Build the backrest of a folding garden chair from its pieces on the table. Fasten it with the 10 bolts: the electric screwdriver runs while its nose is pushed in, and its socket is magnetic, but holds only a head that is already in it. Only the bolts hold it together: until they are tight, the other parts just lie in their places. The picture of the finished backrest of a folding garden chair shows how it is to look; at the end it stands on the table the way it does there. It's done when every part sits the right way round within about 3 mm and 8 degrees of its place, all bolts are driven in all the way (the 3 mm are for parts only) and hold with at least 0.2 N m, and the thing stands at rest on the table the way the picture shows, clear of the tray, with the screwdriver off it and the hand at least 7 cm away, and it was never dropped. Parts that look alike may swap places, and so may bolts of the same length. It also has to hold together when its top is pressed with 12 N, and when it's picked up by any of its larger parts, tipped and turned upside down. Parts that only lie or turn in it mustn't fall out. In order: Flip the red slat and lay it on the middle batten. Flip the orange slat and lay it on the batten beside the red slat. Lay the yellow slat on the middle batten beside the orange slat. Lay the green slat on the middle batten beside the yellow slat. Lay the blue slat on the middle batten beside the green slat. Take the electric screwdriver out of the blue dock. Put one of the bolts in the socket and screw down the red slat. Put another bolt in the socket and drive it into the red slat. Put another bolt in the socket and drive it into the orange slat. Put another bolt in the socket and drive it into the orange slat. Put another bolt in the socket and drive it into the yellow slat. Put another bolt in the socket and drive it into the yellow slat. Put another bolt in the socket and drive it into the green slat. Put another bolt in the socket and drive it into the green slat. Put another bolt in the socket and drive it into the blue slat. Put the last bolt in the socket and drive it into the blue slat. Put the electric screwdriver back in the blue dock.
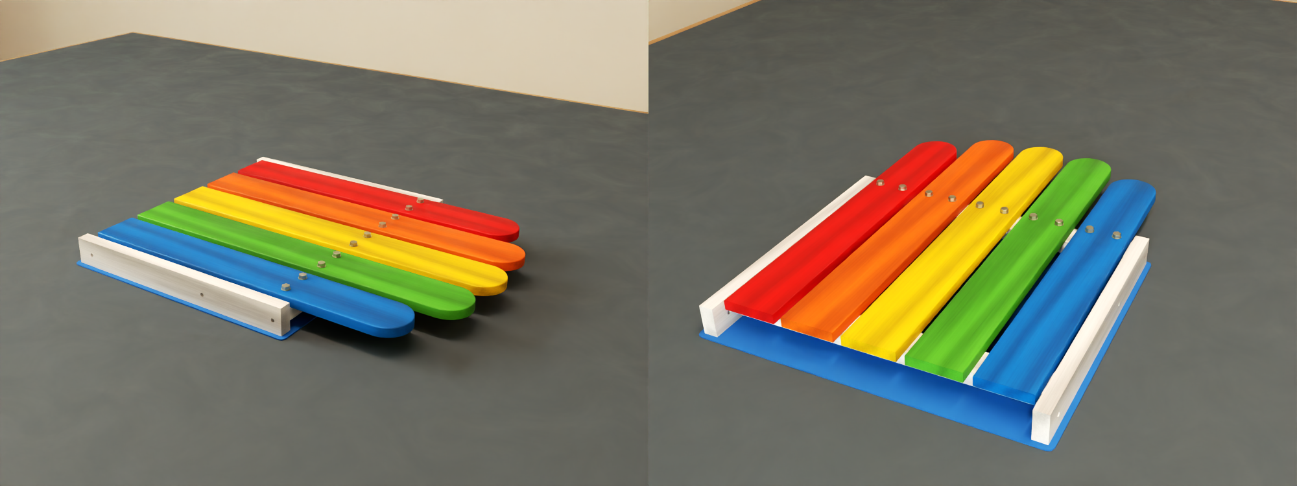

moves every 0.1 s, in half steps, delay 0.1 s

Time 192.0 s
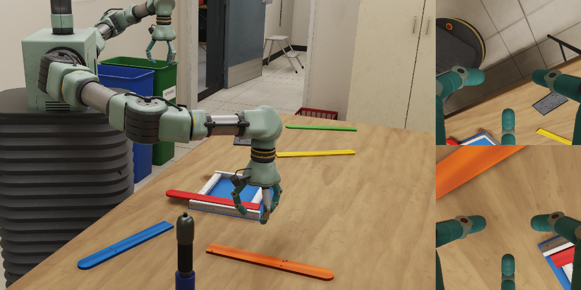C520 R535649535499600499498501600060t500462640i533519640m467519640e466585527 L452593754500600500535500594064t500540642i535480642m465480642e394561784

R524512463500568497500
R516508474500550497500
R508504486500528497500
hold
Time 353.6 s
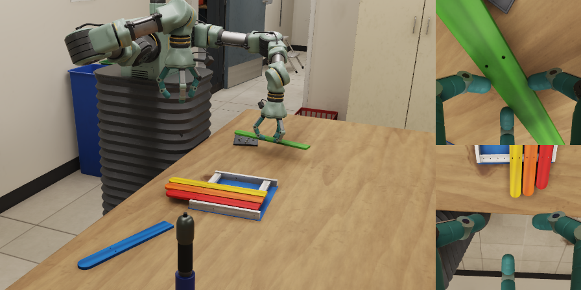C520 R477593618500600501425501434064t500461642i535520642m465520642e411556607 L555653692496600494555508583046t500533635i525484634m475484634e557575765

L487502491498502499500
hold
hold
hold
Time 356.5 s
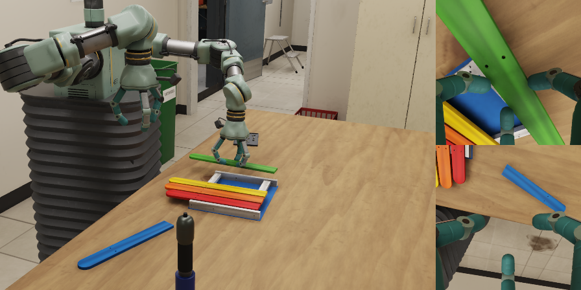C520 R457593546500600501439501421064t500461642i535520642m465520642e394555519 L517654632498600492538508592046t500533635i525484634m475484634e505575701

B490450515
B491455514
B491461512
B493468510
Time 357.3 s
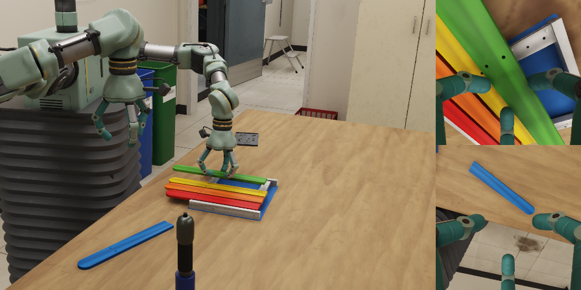C520 R453593521500600501444501417064t500461642i535520642m465520642e393555493 L508654611498600492532508594046t500533635i525484634m475484634e492575682

hold
hold
hold
hold
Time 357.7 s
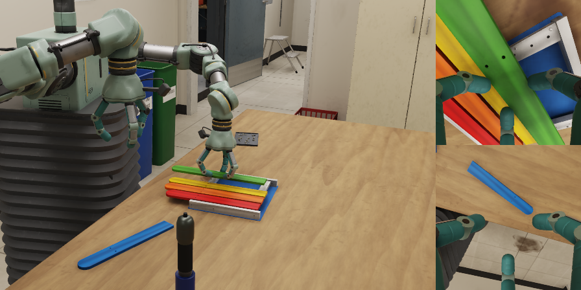C520 R454593521500600501444500417064t500461642i535520642m465520642e393555493 L508654611498600492532508594046t500533635i525484634m475484634e492575682

hold
hold
hold
hold
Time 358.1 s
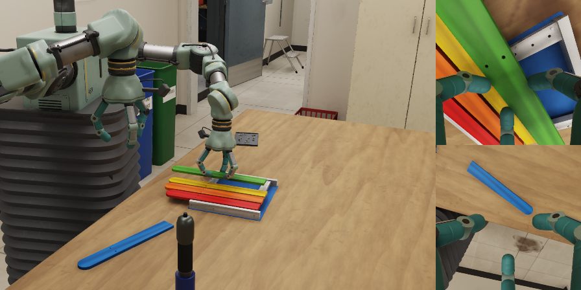C520 R453593521500600501444501417064t500461642i535520642m465520642e392556493 L508654610498600492532508594046t500533635i525484634m475484634e492575681

hold
hold
hold
hold
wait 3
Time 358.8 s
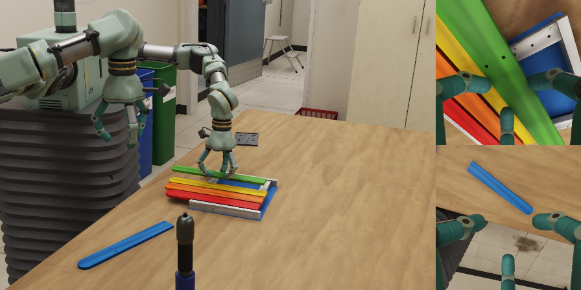C520 R454593521500600501444501417064t500461642i535520642m465520642e393555493 L508654611498600492532508594046t500533635i525484634m475484634e492575681

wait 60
L500500503
L503504502497500500500
L508512503494500501500
L514518505490498503500
L515520506490498503500
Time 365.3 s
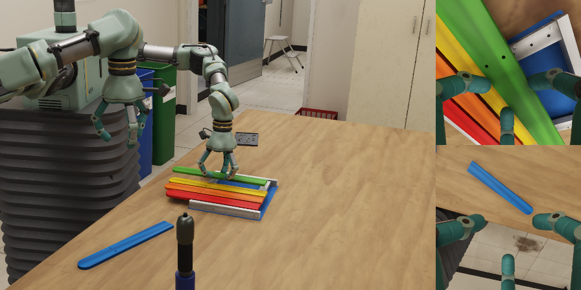C520 R453593521500600501444501417064t500461642i535520642m465520642e393555493 L509655611498600490532510594046t500533635i525484634m475484634e492578682

L513516506
L509508504494500501500
L503502502497500500500
hold
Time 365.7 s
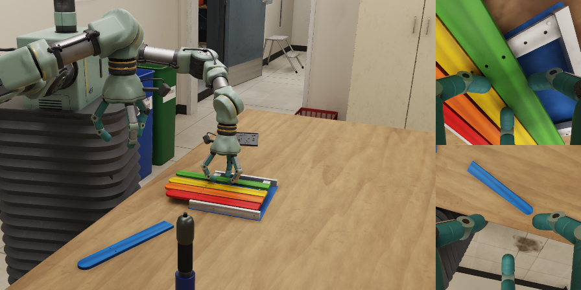C520 R454593521500600501444501417064t500461642i535520642m465520642e392556493 L512658611496599486531514594046t500533635i525484634m475484634e492581684

hold
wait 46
L497500500
hold
L494502501
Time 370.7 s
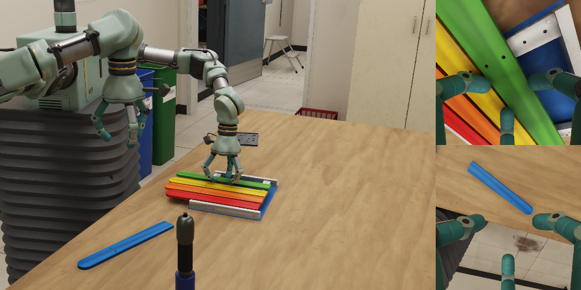C520 R454593521500600501444501417064t500461642i535520642m465520642e392556493 L512659611496599486531515594046t500533635i525484634m475484634e492581684

L496502502
L496502502
hold
hold
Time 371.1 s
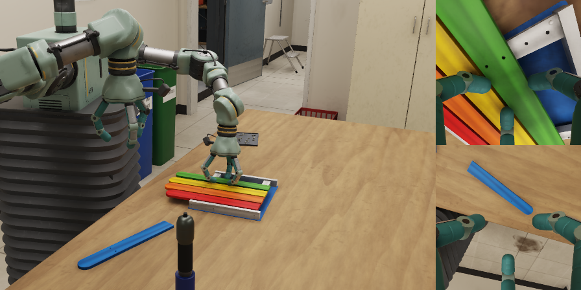C520 R453593521500600501444501417064t500461642i535520642m465520642e392556493 L511659611496599486531515594046t500533635i525484634m475484634e492581684

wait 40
Lm501503499
hold
hold
hold
hold
hold
Lt500498499i500501500m500502499
Lt500499500m500501500
Lt500501500i501499500m499499500
Lt500503503i502499500m498499500
Lt500503504i503498500m497498500
Lt500502503
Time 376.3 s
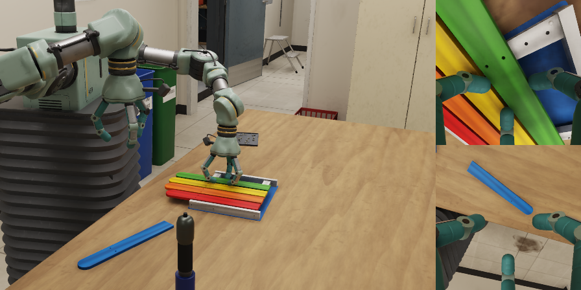C520 R453593521500600501444501417064t500461642i535520642m465520642e392556493 L511659611496599486531515594049t500535636i526483634m474483634e492581684

Lt500499499
Lt500498498m498499500
Lt500500501i503499503m497498502
L499494502t500501501m496498502
L499492502t500502502i507497507m492496507
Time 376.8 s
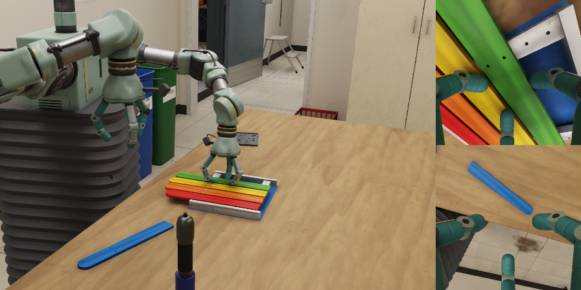C520 R453593521500600501444501417064t500461642i535520642m465520642e393556493 L511659611496599486531515594053t500536638i528482634m472481634e492581684

L498490503i508497507m492497507
L498486503t500502502i509496508m493498507
L496484502t500503503i508497507m495499506
L496478502i506498505m497500504
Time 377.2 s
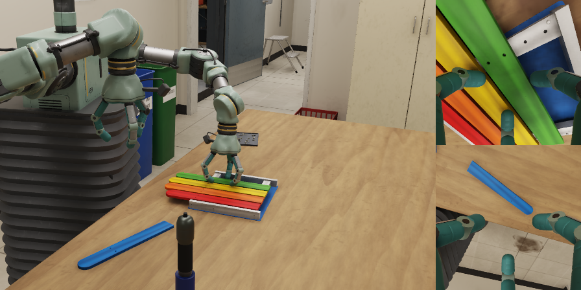C520 R453593521500600501444501417064t500461642i535520642m465520642e393556493 L512657611496599486531515594065t500538640i535479642m464478642e492580684

L496476502t500501501i504499503m502501500
L499474504i498501499m503502498
L499482504i496502497
Li495502497
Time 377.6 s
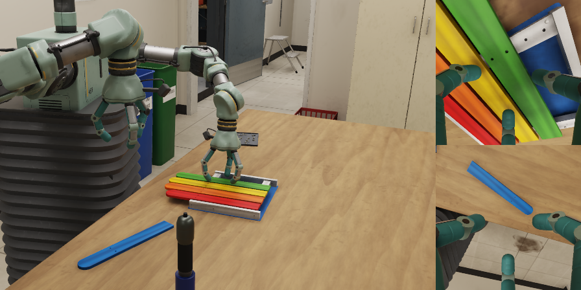C520 R453593521500600501444501417064t500461642i535520642m465520642e392555493 L511654611496599486531515594067t500539642i538479645m464480643e492577685

Lt500501500
hold
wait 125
L498494503
L498486503500502500500
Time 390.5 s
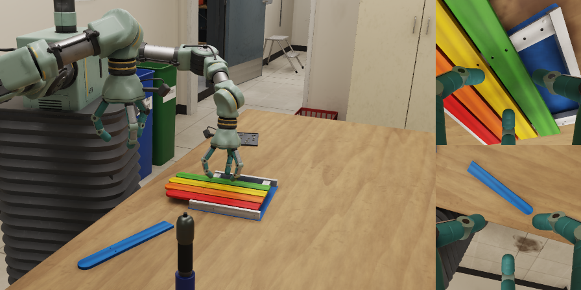C520 R454593521500600501444501417064t500461642i535520642m465520642e392556493 L511653611496599486531515594064t500540641i535480642m465480642e492577685

L498478503501508498500
L494472505500520497500
L489470509499536494500t500499500i500500499m501500499
L484470516499556492500
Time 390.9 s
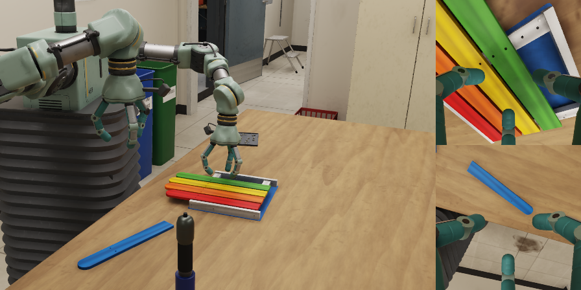C520 R454593521500600501444501417064t500461642i535520642m465520642e392556493 L511649612496599486541514590064t500540641i534480642m465480642e493574686

L481474520500574490500
L476482527500592490500
L474490530500604490500
L475492531498608489500
